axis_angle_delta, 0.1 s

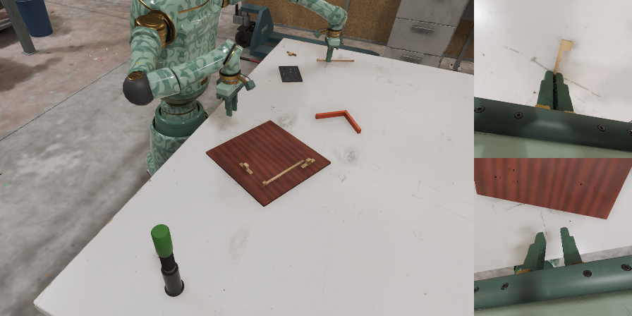R 427 -262 127, 1 4 -100, -4 -100 -4, 24. L 595 484 26, 0 -1 -100, -42 91 -1, 3. Base. Camera 868 -1128 792, -32 66 -68, 90 44 0

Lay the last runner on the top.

right position: 0.2 1.2 0.7; rotation: 0.72 -0.23 -0.66 4.2
left position: -0.1 -1.0 2.1; rotation: -0.14 0.14 -0.98 4.0; gripper: 0.0
base: 0.0 0.0 0.0
